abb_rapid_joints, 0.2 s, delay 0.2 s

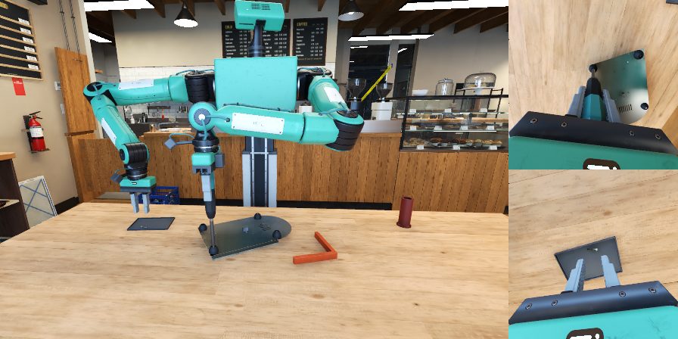R joints 70 80 -112 124 -119 59 -127, 355 -405 76, 1 0 -100, 0 -100 0, 29. L joints 68 4 -79 88 68 -98 -9, 527 -98 204, -1 1 -100, -100 -2 1, 28. Torso joints 719. Base. Camera 1146 82 431, -97 -9 -24, -9 100 -1
T_ROB_R: MoveAbsJ [70.4,80.3,-111.8,124.1,-119.1,59.1,-127.4], vmax, fine, tool0;
T_ROB_R: g_MoveTo 29.0;
T_ROB_L: MoveAbsJ [67.8,4.4,-79.0,87.8,67.8,-98.1,-9.4], vmax, fine, tool0;
T_ROB_L: g_MoveTo 27.5;
Set_torso [719.3];
Set_base [0.0,0.0,0.0];

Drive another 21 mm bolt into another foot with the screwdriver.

T_ROB_R: MoveAbsJ [70.5,80.3,-111.8,124.1,-119.1,59.1,-127.4], vmax, fine, tool0;
T_ROB_L: MoveAbsJ [67.6,4.5,-79.1,87.7,67.7,-97.8,-9.6], vmax, fine, tool0;
T_ROB_L: g_MoveTo 0.0;
